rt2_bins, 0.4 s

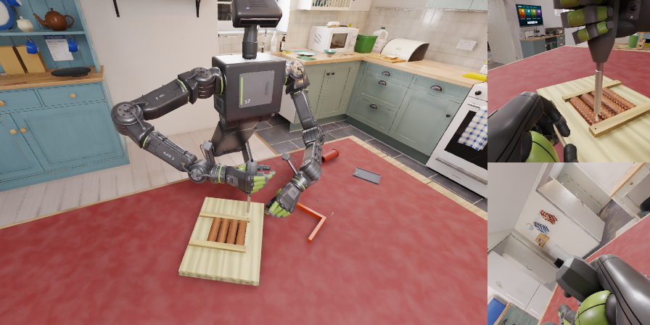R 464 -145 240, 0 100 1, 100 0 2, 0, tips 16 41 122, 17 68 124, 6 43 78, -10 38 74, -22 36 71. L 476 -143 60, -26 -58 -77, -72 65 -24, 2, tips 18 -34 106, 18 -60 108, 7 -43 74, -10 -40 66, -22 -39 59. Base. Camera 946 -477 681, -72 37 -58, 43 90 3

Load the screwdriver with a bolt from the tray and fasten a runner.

0 128 128 125 128 128 128 254 129 133 126 128 124 127 128 128 128 128 128 128 128 128 128 128 128 128 128 128 128 249 128 128 128 128 128 128 128 128 128 128 128 128 128 128 128 128 128 128
